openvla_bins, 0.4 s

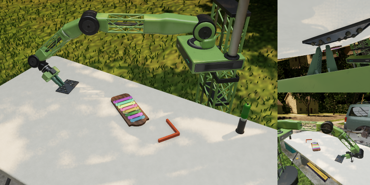R -504 -43 1910, 71 70 2, 48 -51 71, 14. Base. Camera 1123, 1 -81 -59

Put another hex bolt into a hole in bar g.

139 137 128 128 123 125 34 128 128 128
